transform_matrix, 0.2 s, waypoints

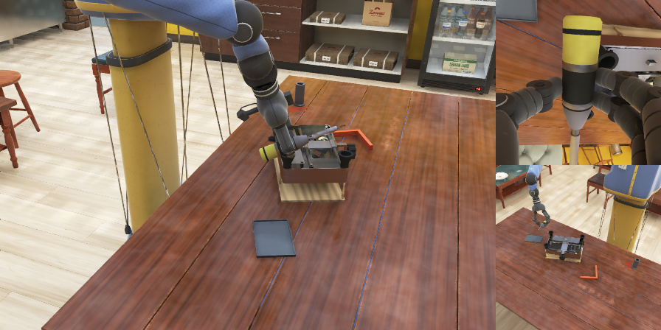R 592 -504 215, 20 40 -90, -48 84 26, 31, tips 0 -27 177, 15 26 177, -15 26 178. Base. Camera 874 -1565 757, -30 82 -48, 94 35 1
matrix: -0.857 -0.476 0.197 0.592 -0.375 0.839 0.395 -0.504 -0.353 0.265 -0.897 0.215; gripper: 0.031; thumb: 0.000 -0.027 0.177; index: 0.015 0.026 0.177; middle: -0.015 0.026 0.178
base: 0.000 0.000 0.000

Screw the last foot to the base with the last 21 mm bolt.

matrix: -0.948 -0.259 0.188 0.581 -0.127 0.844 0.522 -0.470 -0.294 0.471 -0.832 0.234; gripper: 0.017; thumb: 0.000 -0.008 0.170; index: 0.015 0.010 0.171; middle: -0.015 0.009 0.172
base: 0.000 0.000 -0.001
